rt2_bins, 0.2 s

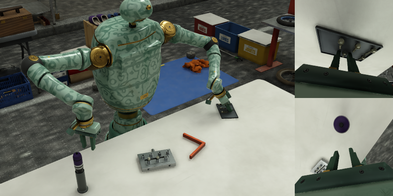R 328 -489 194, 0 0 -100, -90 -44 0, 32. L 450 400 19, 30 42 -86, -80 60 0, 21. Base. Camera 1303 -1056 1132, -62 58 -54, 69 72 -1

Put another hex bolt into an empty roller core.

0 128 128 128 128 128 128 181 127 128 128 128 128 128 254 128 128 128
